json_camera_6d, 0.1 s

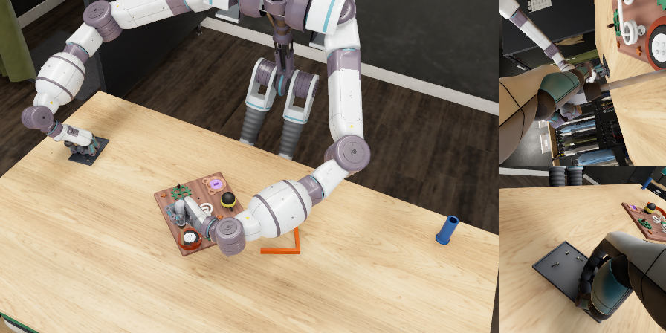R -637 -53 1921, -8 57 82, 100 7 4, 0, tips 24 46 133, 28 69 135, 9 54 93. L -276 161 1509, -97 21 13, 10 82 -57, 0, tips 82 -119 98, 31 -41 81, 7 -45 72. Base. Camera 2149, 5 -69 -72
{"right": {"position": [-0.637, -0.053, 1.921], "rotation": [0.033, -0.820, 0.571, 0.997, 0.070, 0.044], "gripper": 0.000, "thumb": [0.024, 0.046, 0.133], "index": [0.028, 0.069, 0.135], "middle": [0.009, 0.054, 0.093]}, "left": {"position": [-0.276, 0.161, 1.509], "rotation": [0.225, 0.538, 0.812, 0.104, 0.816, -0.569], "gripper": 0.000, "thumb": [0.082, -0.119, 0.098], "index": [0.031, -0.041, 0.081], "middle": [0.007, -0.045, 0.072]}, "base": [0.000, 0.000, 0.000]}

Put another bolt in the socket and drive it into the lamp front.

{"right": {"position": [-0.638, -0.052, 1.923], "rotation": [0.032, -0.820, 0.571, 0.997, 0.071, 0.045], "gripper": 0.000, "thumb": [0.024, 0.049, 0.133], "index": [0.027, 0.066, 0.135], "middle": [0.009, 0.053, 0.092]}, "left": {"position": [-0.276, 0.163, 1.511], "rotation": [0.230, 0.535, 0.813, 0.105, 0.816, -0.568], "gripper": 0.000, "thumb": [0.084, -0.118, 0.098], "index": [0.031, -0.044, 0.078], "middle": [0.008, -0.049, 0.069]}, "base": [0.000, 0.000, 0.000]}
